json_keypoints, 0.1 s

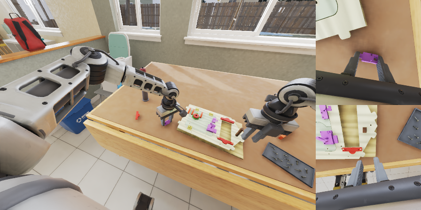R 440 -231 112, 0 0 -100, 4 -100 0, 26. L 486 107 13, 1 2 -100, -78 62 0, 40. Base. Head 20 42. Camera 119 28 473, 70 25 -67, 34 -94 0
{"right": {"points": [440.2, -231.0, 231.9, 439.3, -207.8, 111.9, 441.1, -253.8, 111.9]}, "left": {"points": [484.6, 104.3, 133.4, 462.9, 125.4, 13.5, 509.7, 88.3, 13.3]}, "base": [0.0, 0.0, 0.000], "head": [0.342, 0.732]}

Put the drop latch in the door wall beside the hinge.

{"right": {"points": [439.7, -230.1, 233.9, 439.7, -204.1, 114.0, 441.7, -255.0, 113.8]}, "left": {"points": [484.6, 104.2, 135.4, 466.8, 122.3, 15.5, 505.8, 91.4, 15.3]}}
